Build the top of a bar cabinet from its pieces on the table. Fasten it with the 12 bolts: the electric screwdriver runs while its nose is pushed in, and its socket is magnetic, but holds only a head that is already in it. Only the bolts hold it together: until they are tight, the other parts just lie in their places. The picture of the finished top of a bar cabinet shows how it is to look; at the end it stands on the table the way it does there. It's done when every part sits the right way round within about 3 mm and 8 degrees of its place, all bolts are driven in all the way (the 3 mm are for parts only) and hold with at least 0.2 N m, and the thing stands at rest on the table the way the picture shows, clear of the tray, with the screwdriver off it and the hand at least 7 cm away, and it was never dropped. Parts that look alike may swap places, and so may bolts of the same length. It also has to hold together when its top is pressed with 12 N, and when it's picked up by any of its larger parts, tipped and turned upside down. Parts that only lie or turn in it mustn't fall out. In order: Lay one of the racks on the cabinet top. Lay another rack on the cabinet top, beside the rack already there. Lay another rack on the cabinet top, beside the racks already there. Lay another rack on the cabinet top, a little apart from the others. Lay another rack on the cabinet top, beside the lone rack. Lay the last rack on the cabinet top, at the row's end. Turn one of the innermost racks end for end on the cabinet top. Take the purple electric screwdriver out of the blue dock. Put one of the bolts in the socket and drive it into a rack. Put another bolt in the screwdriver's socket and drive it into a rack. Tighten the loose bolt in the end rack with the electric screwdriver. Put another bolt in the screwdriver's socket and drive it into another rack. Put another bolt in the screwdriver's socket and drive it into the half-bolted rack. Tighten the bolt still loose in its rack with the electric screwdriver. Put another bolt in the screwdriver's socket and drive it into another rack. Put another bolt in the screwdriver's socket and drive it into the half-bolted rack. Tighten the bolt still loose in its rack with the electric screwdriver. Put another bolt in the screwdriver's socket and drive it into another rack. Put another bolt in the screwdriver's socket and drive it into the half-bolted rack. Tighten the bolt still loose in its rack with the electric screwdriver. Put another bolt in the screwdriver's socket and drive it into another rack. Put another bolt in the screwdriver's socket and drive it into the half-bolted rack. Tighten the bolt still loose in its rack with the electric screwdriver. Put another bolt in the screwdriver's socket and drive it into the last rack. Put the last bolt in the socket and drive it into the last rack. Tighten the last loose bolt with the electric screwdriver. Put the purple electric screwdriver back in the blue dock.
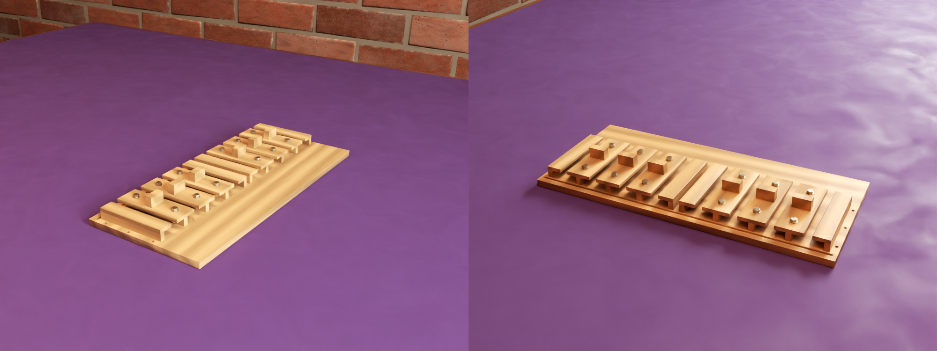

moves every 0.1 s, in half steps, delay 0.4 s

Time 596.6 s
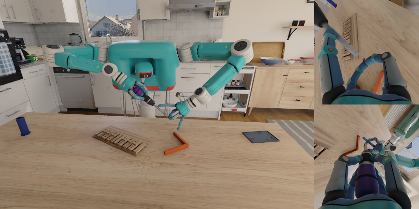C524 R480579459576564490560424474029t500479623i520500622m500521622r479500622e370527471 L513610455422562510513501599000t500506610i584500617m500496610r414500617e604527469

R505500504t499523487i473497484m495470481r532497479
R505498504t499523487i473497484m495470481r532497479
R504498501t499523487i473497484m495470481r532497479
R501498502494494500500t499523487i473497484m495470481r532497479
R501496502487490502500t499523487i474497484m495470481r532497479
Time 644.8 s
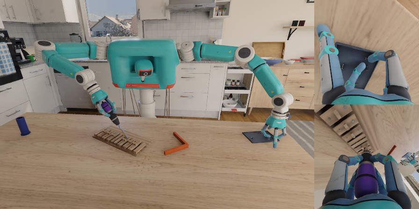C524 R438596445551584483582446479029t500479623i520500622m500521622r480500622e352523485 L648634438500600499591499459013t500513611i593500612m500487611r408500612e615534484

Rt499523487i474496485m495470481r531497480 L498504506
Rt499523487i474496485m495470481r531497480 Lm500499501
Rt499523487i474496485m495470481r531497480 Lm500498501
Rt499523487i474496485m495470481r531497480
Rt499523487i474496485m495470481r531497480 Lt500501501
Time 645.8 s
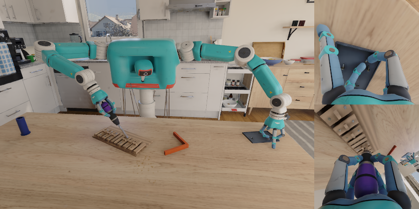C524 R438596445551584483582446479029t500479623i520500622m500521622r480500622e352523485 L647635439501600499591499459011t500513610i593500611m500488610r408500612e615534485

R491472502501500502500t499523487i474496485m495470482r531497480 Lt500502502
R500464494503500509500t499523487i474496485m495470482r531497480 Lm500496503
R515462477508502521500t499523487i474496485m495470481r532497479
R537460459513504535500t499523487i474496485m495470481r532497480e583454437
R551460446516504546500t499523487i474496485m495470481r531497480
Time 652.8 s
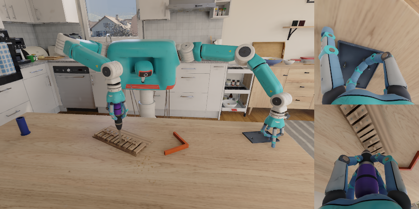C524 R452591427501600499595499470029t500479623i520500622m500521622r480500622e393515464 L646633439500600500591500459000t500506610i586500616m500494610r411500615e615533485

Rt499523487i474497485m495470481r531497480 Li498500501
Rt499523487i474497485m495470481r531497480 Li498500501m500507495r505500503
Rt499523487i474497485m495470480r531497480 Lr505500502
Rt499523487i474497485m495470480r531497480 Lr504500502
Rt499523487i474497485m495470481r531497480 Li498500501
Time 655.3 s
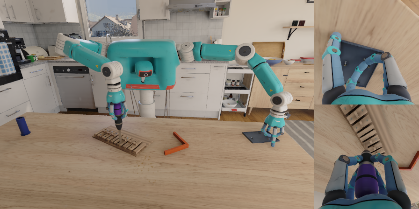C524 R452591427501600499595499470029t500479623i520500622m500521622r480500622e393515464 L646632439500600500591500459000t500505611i576500622m500494610r424500622e615532486

Rt499523487i474497485m495469480r531497480 Li504500498r496500498
Rt499523487i474497485m495469480r531497479 Li504500498r496500498
Rt499523487i474497485m495469480r531497479
Rt499523487i474497485m495469480r531497480 L499492502r497500499
R499502502500498500500t499523487i474497485m495469480r530497481 L499486502i502500499r498500499
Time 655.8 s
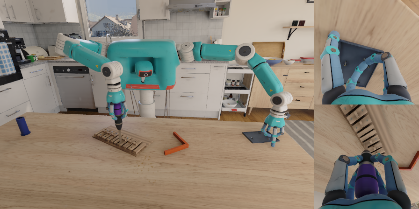C524 R452591427501600499595499470029t500479623i520500622m500521622r480500622e393515464 L646632439500600500591500459000t500506610i579500620m500494610r421500620e615532486

R499500502500496500500t499523487i474497485m495469480r530497481 L499476502m500502498
R499498502500494500500t499523487i474497485m495469480r530497480 L498466501500504500500r499500499
R494496505497494497500t499523487i474497485m495469480r531497480 L489462503499514502500t500499499i501500499
R486494511494494492500t499523487i474497485m495469480r531497480 L474468505500526506500t500498499m500503498
R475496515490496485500t499523487i474497485m495469480r531497480 L457476506499540510500
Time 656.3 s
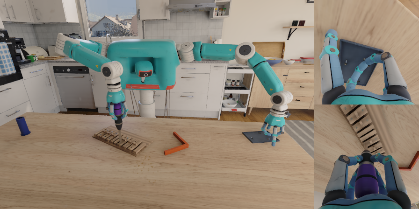C524 R452591427501600499596499471029t500479623i520500622m500521622r480500622e393515464 L646631439500600499591500459000t500505611i583500619m500494611r417500618e616531486

R467500521486498477500t499523487i474497485m495469480r531497480 L443484508499552512500
R463502527483500474500t499523487i474497485m495469480r531497480 L437488509499560512500
R463506527483500474500t499523487i474497485m495469480r531497480e416502538 L437488509496562513500
R464510525483500472500t499523487i474497485m495469480r531497480 L437490509495564515500
R462512524483500472500t499523487i474497485m495469480r531497480 L436490511494562515500
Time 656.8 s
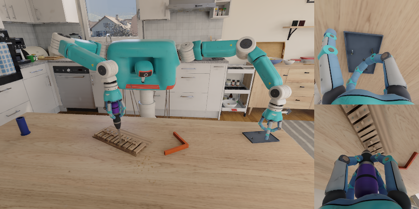C524 R449591429509599494596490475029t500479623i520500622m500521622r480500622e386514465 L639624440495600500579504439000t500505611i584500618m500494610r416500617e617524490

R462516524483500474500t499523487i474497485m495469480r531497480 L435490510492562514500
R466516523483500474500t499523487i474497485m495469480r531497480 L437490509490560514500
R475514520486500477500t499523487i474497485m495470480r531497480 L437492509489560516500
R481510513490500485500t499523487i474497485m495470480r531497480 L435490508487562515500
R490506505494500492500t499523487i474497485m495470480r531497480 L437490509485560514500
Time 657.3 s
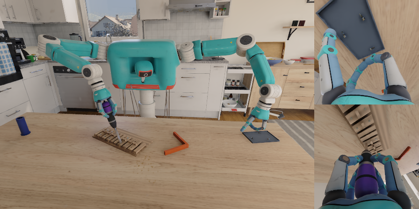C524 R439593435533592478590463479029t500479623i520500622m500521622r480500622e364516476 L622622442483599502532507405000t500505611i584500617m500494610r416500617e618521494

R498502501t499523487i474497485m495470480r531497480 L437492509485560516500
Rt499523487i474497485m495470481r531497480 L435492508483560516500
Rt499523487i474497485m495470481r531497480 L435490508483560516500
Rt499523487i474497485m495470481r531497480 L435488508480558517500e497496495
Rt499523487i474497485m495470481r531497480 L435490508478558517500
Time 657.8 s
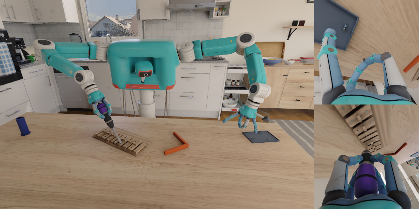C524 R434596439546584470584448483029t500479623i520500622m500521622r480500622e351522486 L604620444472596503475496403000t500505611i584500617m500494610r416500617e619520496

Rt499523487i474497485m495470481r531497480 L435490508477558516500t500498498
Rt499523487i474497485m495470481r531497480 L437490509477556516500
Rt499523487i474497485m495470481r531497480 L437490509474556517500
Rt499523487i474497485m495470481r531497480 L435490508474556517500
Rt499523487i474497485m495470481r531497480 L435492508472554517500
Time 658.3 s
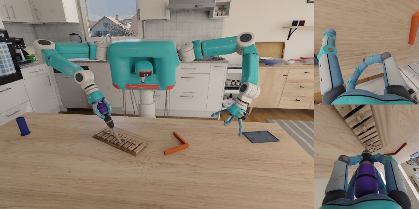C524 R434596439546584470584448483029t500479623i520500622m500521622r480500622e351522486 L586618446460592505430474433000t500505611i584500617m500494610r416500617e619519496

Rt499523487i474497485m495470481r531497480 L435492508470554516500
Rt499523487i474497485m495470481r531497480 L436490510470554518500
Rt499523487i474497485m495470481r531497480 L435488510470552518500
Rt499523487i474497485m495470481r531497480 L435490510468550518500
Rt499523487i474497485m495470481r531497480 L437490509466552517500
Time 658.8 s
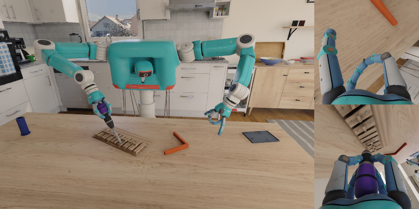C524 R434596439546584470584448483029t500479623i520500622m500521622r480500622e351522486 L568616448450586506414451484000t500505611i584500617m500494610r416500617e619521494

Rt499523487i474497485m495470481r531497480 L436492510463550518500
Rt499523487i474497485m495470481r531497480 L435492510463550518500
Rt499523487i474497485m495470481r531497480 L437490509461548518500e492518479
Rt499523487i474497485m495470481r531497480 L435490508459548519500
R502498499t499523487i474497485m495470481r531497480 L437492509459546519500
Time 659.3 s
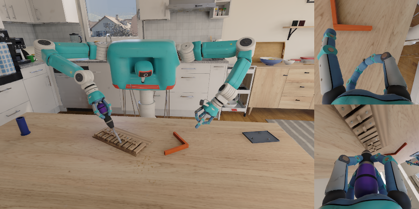C524 R434596439546584470584448483029t500479623i520500622m500521622r480500622e351522486 L551614451440580508429443541000t500505611i584500617m500494610r416500617e618525491

Rt499523487i474497485m495470481r531497480 L438494511459544517500
Rt499523487i474497485m495470481r531497480 L437490509457544519500
Rt499523487i474497485m495470481r531497480 L435488510457544519500
Rt499523487i474497485m495470481r531497480 L437490509457540519500
Rt499523487i474497485m495470481r531497480 L441490508457538519500e485532479
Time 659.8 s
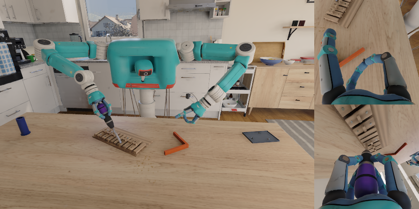C524 R434596439546584470584448483029t500479623i520500622m500521622r480500622e351521486 L533612453431572509466457584000t500505611i584500617m500494610r416500617e616531486

Rt499523487i474497485m495470481r531497480 L454492507466530515500
Rt499523487i474497485m495470481r531497480 L467494505478520510500
Rt499523487i474497485m495470481r531497480 L483494501488510505500
Rt499523487i474497485m495470481r531497480
Rt499523487i474497485m495470481r531497480
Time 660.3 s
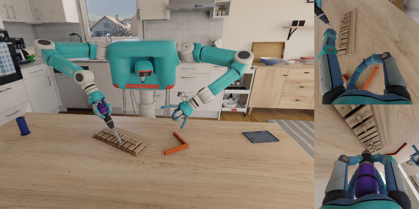C524 R434596439546584470584448483029t500479623i520500622m500521622r480500622e351522486 L516610455423563510506492600000t500505611i584500617m500494610r416500617e613540482

Rt499523487i474497485m495470481r531497480
Rt499523487i474497485m495470481r531497480 L501498502
Rt499523487i474497485m495470481r531497480
Rt499523487i474497485m495470481r531497480
Rt499523487i474497485m495470481r531497480
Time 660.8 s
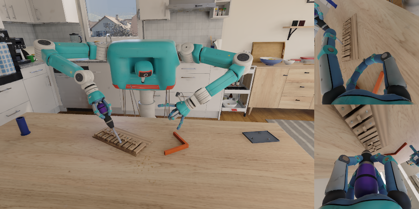C524 R434596439546584470584448483029t500479623i520500622m500521622r480500622e351522486 L513610455422562510513500599000t500505611i584500617m500494610r416500617e611543480

Rt499523487i474497485m495470481r531497480
Rt499523487i474497485m495470481r531497480
Rt499523487i474497485m495470481r531497480 L500496500
Rt499523487i474497485m495470481r531497480
Rt499523487i474497485m495470481r531497480
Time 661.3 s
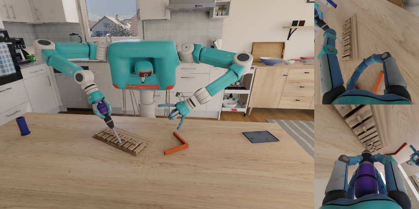C524 R434596439546584470584448483029t500479623i520500622m500521622r480500622e351522486 L513610456422562510513500599000t500505611i584500617m500494610r416500617e611543480

Rt499523487i474497485m495470481r531497480
R502496501t499523487i474497485m495470481r531497480
R500492500t499523487i474497485m495470481r531497480
R497486503t499523487i474497485m495470481r531497480
R492478506t499523487i474497485m495470481r531497480e493482508
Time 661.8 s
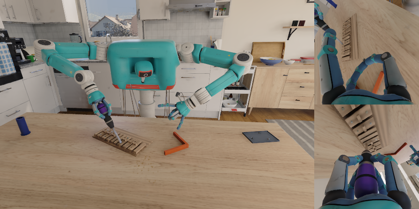C524 R434596439546584470584448483029t500479623i520500622m500521622r480500622e351522486 L513610455422562510513500599000t500505611i584500617m500494610r416500617e611543480

R494470513499498498500t499523487i474497485m495470481r531497480
R503468518502498492500t499523487i474497485m495470481r531497480
R520470525505498489500t499523487i474497485m495470481r531497480
R538466528507498483500t499523487i474497485m495470481r531497479
R549466533508498479500t499523487i474497485m495470481r531497480
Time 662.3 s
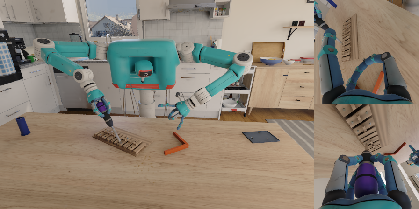C524 R433593440546584470584448483029t500479623i520500622m500521622r480500622e350520487 L513609455422562510513500599000t500505611i584500617m500494610r416500617e611543480

R552468536508498479500t499523487i474497485m495470481r531497480
R554468537508496479500t499523487i474497485m495470481r531497480
R556470535511496478500t499523487i474497485m495470481r531497480e512502487
R559470534511496478500t499523487i474497485m495470481r531497480
R558472536510496480500t499523487i474497485m495470481r531497480
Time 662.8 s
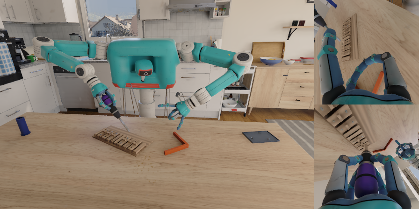C524 R441586447557578475576438481029t500479623i520500622m500521622r480500622e349519489 L513610455422562510513500599000t500505611i584500617m500494610r416500617e611542480

R557474533510496480500t499523487i474497485m495470481r531497480
R556478529509496482500t499523487i474497485m495470481r531497480
R556484523506498485500t499523487i474497485m495470481r531497480
R552492513505498491500t499523487i474497485m495470481r531497480
R549496504502498494500t499523487i474497485m495470481r531497480
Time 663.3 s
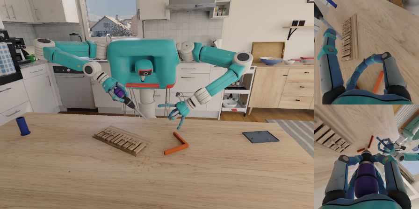C524 R457580456572568485564427477029t500479623i520500622m500521622r480500622e352520485 L513610455422562510513500599000t500505611i584500617m500494610r416500617e611542480

R544500498t499523487i474497485m495470481r531497480e536516471
R540504497t499523487i474497485m495470481r531497480
R534506498t499523487i474497485m495470481r531497480
R526502497t499523487i474497485m495470481r531497480
R515506500t499523487i474497485m495470481r531497480
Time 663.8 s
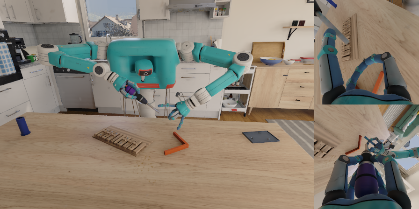C524 R471578460578561489557422475029t500479623i520500622m500521622r480500622e359527478 L513610455422562510513500599000t500505611i584500617m500494610r416500617e611542480

R508502500t499523487i474497485m495470481r531497480
Rt499523487i474497485m495470481r531497480
Rt499523487i474497485m495470481r531497480
R499496502t499523487i474497485m495470481r531497480
Rt499523487i474497485m495470481r531497480
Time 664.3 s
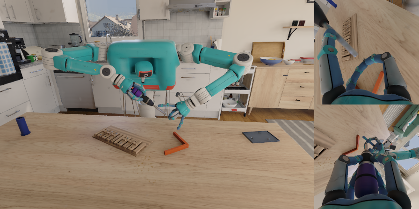C524 R479580459578561489557422475029t500479623i520500622m500521622r480500622e366531473 L513610455422562510513500599000t500505611i584500617m500494610r416500617e611543480

Rt499523487i474497485m495470481r531497480
Rt499523487i474497485m495470481r531497480
Rt499523487i474497485m495470481r531497480
Rt499523487i474497485m495470481r531497480
Rt499523487i474497485m495470481r531497480
Rt499523487i474497485m495470481r531497480
Rt499523487i474497485m495470481r531497480
Rt499523487i474497485m495470481r531497480
Rt499523487i474497485m495470481r531497480
Rt499523487i474497485m495470481r531497480
Rt499523487i474497485m495470481r531497480
R501496502t499523487i474497485m495470481r531497480
R503496503t499523487i474497485m495470481r531497480
R507496504501500502500t499523487i474497485m495470481r531497480
R509498505501500504500t499523487i474497485m495470481r531497480
R511500505501500504500t499523487i474497485m495470481r531497480
R510500503t499523487i474497485m495470481r531497480
R508498502t499523487i474497485m495470481r531497480
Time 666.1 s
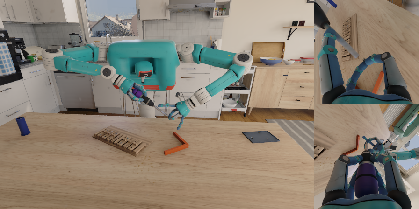C524 R479581459578561489557422475029t500479623i520500622m500521622r480500622e367532472 L513610455422562510513500599000t500505611i584500617m500494610r416500617e611543480

R504498501500500500500t499523487i474497485m495470481r531497480 Lt500498499
R501498502496496501500t499523487i474497485m495470481r531497480
R501498504491492502500t499523487i474497485m495470481r531497480
R501496502487488502500t499523487i474497485m495470481r531497480 Lm500504498
R501494502485488502500t499523487i474497485m495470481r531497480
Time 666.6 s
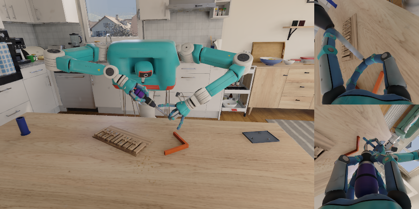C524 R482582459577563490560424474029t500479623i520500622m500521622r480500622e370532471 L513610455422562510513500599000t500505611i584500617m500494610r416500617e611543480

R502494501485488502500t499523487i474497485m495470481r531497480
R502496501485488502500t499523487i474497485m495470481r531497480 Lt500498498
R501496498485486502500t499523487i474497485m495470481r531497479
R500498500485486502500t499523487i474497485m495470481r531497479
R498498499485488502500t499523487i474497485m495470481r531497479
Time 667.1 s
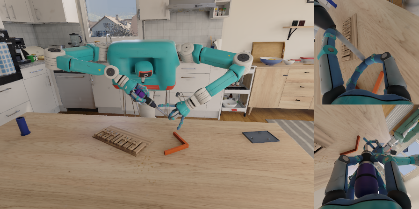C524 R482582459576564490562423485029t500479623i520500622m500521622r480500622e371531470 L513610455422562510513500599000t500505611i584500617m500494611r416500617e611543480

R499498504485488502500t499523487i474497485m495470481r531497479
R499496504496498499500t499523487i474497485m495470481r531497479
R501496504515514498500t499523487i474497485m495470482r531497480
R499496502532528497500t499523487i474497485m495470482r531497480
R501494502541534495500t499523487i474497485m495470482r531497480
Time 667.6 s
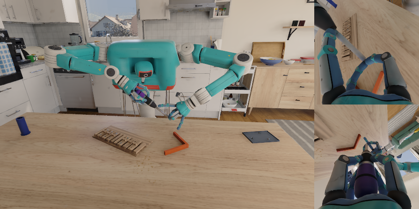C524 R482583459576564491564424504029t500479623i520500622m500521622r480500622e372528470 L513610455422562510513500599000t500505611i584500617m500494611r416500617e611543480

R502494501543538494500t499523487i474497485m495470481r531497479
R502494501545538495500t499523487i474497485m495470482r531497480
R501496502546538493500t499523487i474497485m495470481r531497480
R501496502543538494500t499523487i474497485m495470481r531497480e496524505
R501494502521520498500t499523487i474497485m495470481r531497480
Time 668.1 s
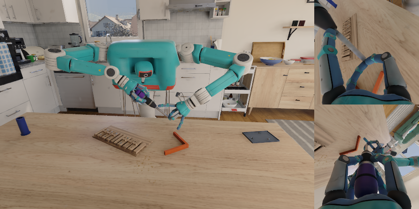C524 R482583459576564490562424481029t500479623i520500622m500521622r480500622e371532470 L513610455422562510513500599000t500505611i584500617m500494611r416500617e611543480

R504492501491492503500t499523487i474497485m495470481r531497480
R504494501467472507500t499523487i474497485m495470481r531497480 L501496502m500504497
R504492501456462508500t499523487i474497485m495470481r531497480
R501492502454458507500t499523487i474497485m495470481r531497480
R502492501453458509500t499523487i474497485m495470482r531497480
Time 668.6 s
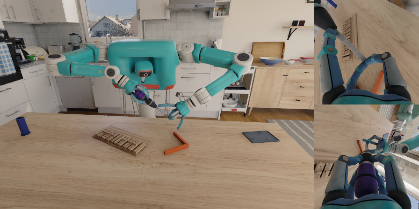C524 R482583459576564490546436439029t500479623i520500622m500521622r480500622e371538471 L513610455422562510513500599000t500505611i584500617m500494611r416500617e611543480

R502492501453458509500t499523487i474497485m495470482r531497480
R504492501453458509500t499523487i474497485m495470481r531497479 L499498502
R504492501471472506500t499523487i474497485m495470481r532497479 L499496502
R501492502495494503500t499523487i474497485m495470481r532497479
R498492501515514498500t499523487i474497485m495470481r531497479
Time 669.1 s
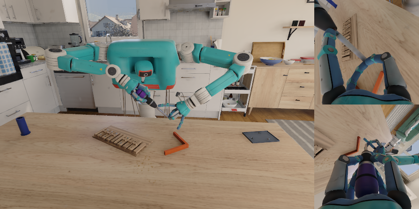C524 R483582459574566490565425484029t500479623i520500622m500521622r480500622e373530469 L513610455422562510513500599000t500505610i584500617m500496610r416500617e611543480

R498492501526526495500t499523487i474497485m495470481r531497480
R493492502529528494500t499523487i474497485m495470481r531497480 L499498502
R499496502498498499500t499523487i474497485m495470481r531497479
Rt499523487i474497485m495470481r531497479
R504496501491492502500t499523487i474497485m495470481r531497479
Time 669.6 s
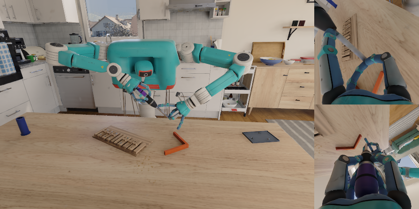C524 R484581459573568491568427507029t500479623i520500622m500521622r480500622e375525468 L513610455422562510513500599000t500505610i584500617m500496610r416500617e611543480

Rt499523487i474497485m495470481r531497479
Rt499523487i474497485m495470481r531497479
R499494502t499523487i474497485m495470481r531497479
Rt499523487i474497485m495470481r531497479
R498492501t499523487i474497485m495470481r531497479
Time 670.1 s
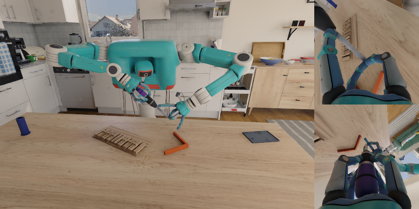C524 R484582459573568491568427500029t500479623i520500622m500521622r480500622e375527468 L513610455422562510513500599000t500505610i584500617m500496610r416500617e611543480

R495490503t499523487i474497485m495470481r531497480
R491488503502504499500t499523487i474497485m495470481r531497479
R489488503507508496500t499523487i474497485m495470481r531497479
R485488502517516492500t499523487i474497485m495470481r531497479
R485490502524522490500t499523487i474497485m495470481r531497480
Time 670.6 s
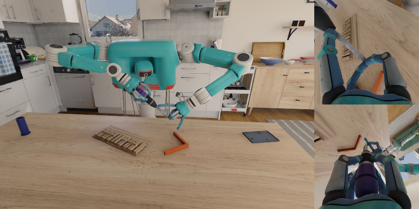C524 R483581459573568491568427500029t500479623i520500622m500521622r480500622e375526468 L513610456422562510513500599000t500505610i584500617m500496610r416500617e611543480

R487492500524522490500t499523487i474497485m495470481r531497480
R492492500517516492500t499523487i474497485m495470481r531497480
Rt499523487i474497485m495470481r531497480
R498494501502502499500t499523487i474497485m495470481r531497480
Rt499523487i474497485m495470481r531497480
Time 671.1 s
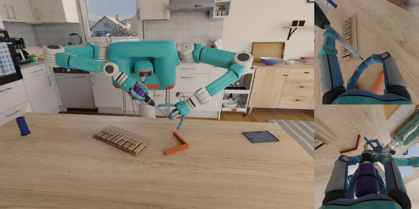C524 R481580459575566490565425488029t500479623i520500622m500521622r480500622e370528471 L513610456422562510513500599000t500505610i584500617m500496610r416500617e611543480

Rt499523487i474496485m495470481r531497480
Rt499523487i474496485m495470481r531497480
Rt499523487i474496485m495470481r531497480
Rt499523487i474496485m495470481r531497480
Rt499523487i474496485m495470481r531497480
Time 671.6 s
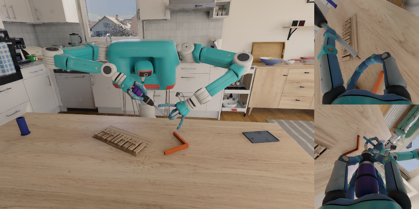C524 R479579458576564490560424474029t500479623i520500622m500521622r480500622e368530472 L513610456422562510513500599000t500505610i584500617m500496610r416500617e611543480

Rt499523487i474496485m495470481r531497480
Rt499523487i474496485m495470481r531497480
Rt499523487i474496485m495470481r531497480
Rt499523487i474496485m495470481r531497480
R497496503t499523487i474496485m495470481r531497480 L502494501i501500499m500502499r499500500
R491498503t499523487i474496485m495470481r531497480 L506490500t500502500i506500497m500498500r495500497
R479498500499500504500t499523487i474496485m495470481r531497480 L515486500t500507501i509500494m500493501r490500493
R470494489501500511500t499523487i474496485m495470481r531497480 L523480500502498499500t500508501i510500493m500492501
R466488473502500521500t499523487i474496485m495470481r531497480 L534478499509494497500i505500496m500493501r493500494
R467480455503500532500t499523487i474496485m495470481r531497480 L538484497519484493500r496500496
R469474443505500539500t499523487i474496485m495470481r531497480 L542492493528474490500i503500497
R470476439506500543500t499523487i474496485m495470481r531497480 L544498492537466486500r497500497
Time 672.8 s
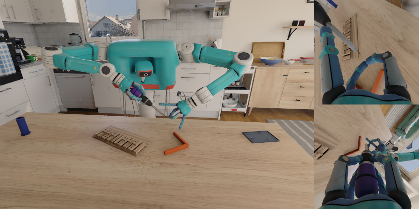C524 R476580458575565490561426474029t500479623i520500622m500521622r480500622e366529473 L515608455422562510513500599003t500508611i591500613m500492610r410500613e612542481

R474480440506500543500t499523487i474496485m495470481r531497480e553452482 L546502493542462483500i502500498
R478484439504500543500t499523487i474496485m495470481r531497480 L545504495545458482500r497500497
R479488437504500543500t499523487i474496485m496470481r531497480 L545504495543456481500i502500498
R481494436504500543500t499523487i474496485m496470481r531497480 L545504495542456483500
R485502439505500541500t499523487i474496485m496470481r531497480 L545504495541456483500i502500498
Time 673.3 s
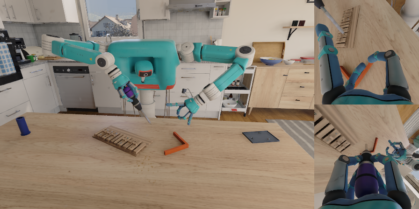C524 R467576444550587494582451471029t500479623i520500622m500521622r480500622e372515471 L526606453426566509490475596012t500513611i593500611m500487611r407500612e615535486

R487508444503500538500t499523487i474496485m496470481r531497480 L545502495541454483500i502500498r495500495
R490514457504502530500t499523487i474496485m496470481r531497480 L545502495539452482500
R494520477501502519500t499523487i474496485m496470481r531497480 L545504495539452482500i502500498e501478504
R497520491500500508500t499523487i474496485m496470481r531497480 L545504495538452484500i504500496r497500497
R499516498t499523487i474496485m496470481r531497480 L543504494536450484500r497500497
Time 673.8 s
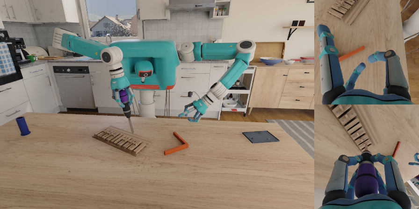C524 R461577428513599499595487470029t500479623i520500622m500521622r480500622e391509465 L538609451433574509449446567012t500513611i592500612m500487611r408500612e617528488

R499510502t499523487i474496485m496470481r531497480 L545506495534450483500
Rt499523487i474496485m496470481r531497480 L546502493534450483500
Rt499523487i474497485m496470481r531497480 L546502493534448485500
Rt499523487i474497485m496470481r531497480 L545504495532446484500
Rt499523487i474497485m496470481r531497480 L545504495530446484500
